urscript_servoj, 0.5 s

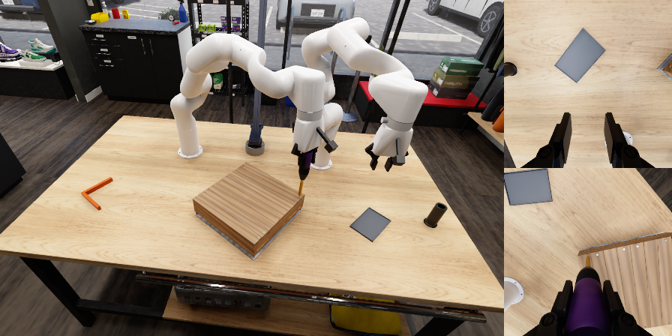R joints 70 30 -19 71 9 73 9, 416 207 279, 9 10 -99, 68 -73 -1, 36. L joints -52 -28 24 136 12 70 -35, 378 469 258, -1 0 -100, 0 -100 0, 40. Camera 1147 87 807, -78 -7 -63, -11 99 3
servoj([1.2190, 0.5257, -0.3322, 1.2375, 0.1549, 1.2803, 0.1516]) # right
rq_move(152) # right
servoj([-0.9118, -0.4808, 0.4234, 2.3667, 0.2043, 1.2288, -0.6033]) # left
rq_move(140) # left

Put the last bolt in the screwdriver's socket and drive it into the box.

servoj([1.2276, 0.5161, -0.3294, 1.2969, 0.1493, 1.2317, 0.1545]) # right
rq_move(255) # right
